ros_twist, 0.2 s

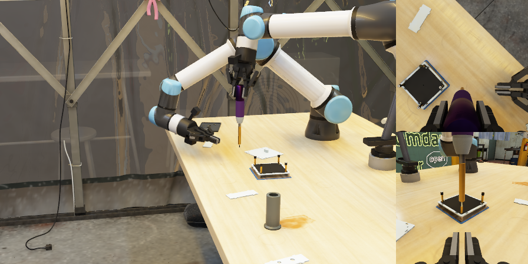R 596 -185 86, -69 69 -20, 71 71 0, 6. L 515 -103 284, 19 19 -96, 71 -71 0, 32. Camera 980 1711 656, -16 -95 -27, -99 17 -1

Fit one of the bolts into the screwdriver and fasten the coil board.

right_twist: {linear: {x: 0.015, y: -0.014, z: 0.007}, angular: {x: -0.01, y: -0.01, z: -0.01}}
right_gripper: {position: 0.008}
left_twist: {linear: {x: -0.134, y: 0.130, z: 0.001}, angular: {x: 0.00, y: 0.00, z: 0.00}}
left_gripper: {position: 0.000}
